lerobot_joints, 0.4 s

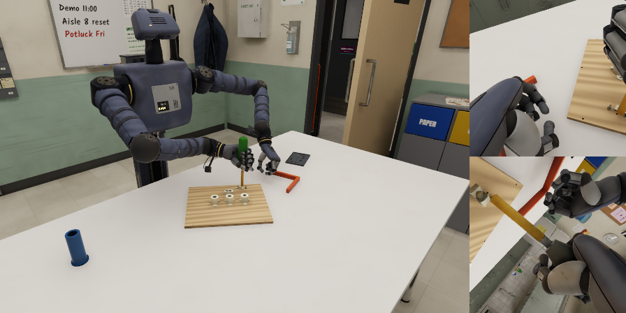R joints 68 6 -111 106 -22 -75 10, 506 120 136, 99 -13 -10, 11 98 -16, 0, tips 36 62 104, 20 34 72, 5 33 72, -9 28 68, -21 27 68. L joints 47 74 -80 117 36 -29 76, 465 242 40, 1 -42 -91, -100 0 -1, 3, tips 18 -33 107, 18 -60 108, 6 -43 75, -10 -41 66, -22 -39 59. Torso joints 667. Camera 1186 -616 624, -66 63 -41, 69 73 0
{"right_j1.pos": 68.3, "right_j2.pos": 6.4, "right_j3.pos": -111.4, "right_j4.pos": 105.5, "right_j5.pos": -21.9, "right_j6.pos": -75.2, "right_j7.pos": 9.7, "right_grip.pos": 0, "right_thumb_x.pos": 36.0, "right_thumb_y.pos": 61.9, "right_thumb_z.pos": 103.9, "right_index_x.pos": 19.6, "right_index_y.pos": 34.4, "right_index_z.pos": 72.5, "right_middle_x.pos": 5.5, "right_middle_y.pos": 32.8, "right_middle_z.pos": 72.5, "right_ring_x.pos": -8.6, "right_ring_y.pos": 28.0, "right_ring_z.pos": 68.4, "right_little_x.pos": -21.0, "right_little_y.pos": 27.4, "right_little_z.pos": 67.8, "left_j1.pos": 47.3, "left_j2.pos": 73.7, "left_j3.pos": -80.2, "left_j4.pos": 117.3, "left_j5.pos": 36.2, "left_j6.pos": -28.6, "left_j7.pos": 75.8, "left_grip.pos": 4, "left_thumb_x.pos": 17.5, "left_thumb_y.pos": -33.4, "left_thumb_z.pos": 106.8, "left_index_x.pos": 18.3, "left_index_y.pos": -60.4, "left_index_z.pos": 108.2, "left_middle_x.pos": 6.5, "left_middle_y.pos": -43.2, "left_middle_z.pos": 74.6, "left_ring_x.pos": -10.2, "left_ring_y.pos": -40.5, "left_ring_z.pos": 65.5, "left_little_x.pos": -21.7, "left_little_y.pos": -39.2, "left_little_z.pos": 59.1, "t1.pos": 666.9}

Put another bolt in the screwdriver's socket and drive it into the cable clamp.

{"right_j1.pos": 68.1, "right_j2.pos": 6.4, "right_j3.pos": -111.7, "right_j4.pos": 105.5, "right_j5.pos": -22.4, "right_j6.pos": -75.4, "right_j7.pos": 9.7, "right_grip.pos": 0, "right_thumb_x.pos": 34.1, "right_thumb_y.pos": 65.1, "right_thumb_z.pos": 102.5, "right_index_x.pos": 21.4, "right_index_y.pos": 43.5, "right_index_z.pos": 55.6, "right_middle_x.pos": 4.5, "right_middle_y.pos": 44.8, "right_middle_z.pos": 55.5, "right_ring_x.pos": -11.6, "right_ring_y.pos": 44.0, "right_ring_z.pos": 54.5, "right_little_x.pos": -21.3, "right_little_y.pos": 38.8, "right_little_z.pos": 44.4, "left_j1.pos": 47.2, "left_j2.pos": 73.8, "left_j3.pos": -80.2, "left_j4.pos": 117.5, "left_j5.pos": 36.1, "left_j6.pos": -28.7, "left_j7.pos": 76.0, "left_grip.pos": 4, "left_thumb_x.pos": 17.6, "left_thumb_y.pos": -33.5, "left_thumb_z.pos": 106.7, "left_index_x.pos": 17.9, "left_index_y.pos": -60.2, "left_index_z.pos": 108.3, "left_middle_x.pos": 6.5, "left_middle_y.pos": -43.1, "left_middle_z.pos": 74.6, "left_ring_x.pos": -10.3, "left_ring_y.pos": -40.4, "left_ring_z.pos": 65.5, "left_little_x.pos": -21.4, "left_little_y.pos": -39.2, "left_little_z.pos": 59.0, "t1.pos": 666.8}
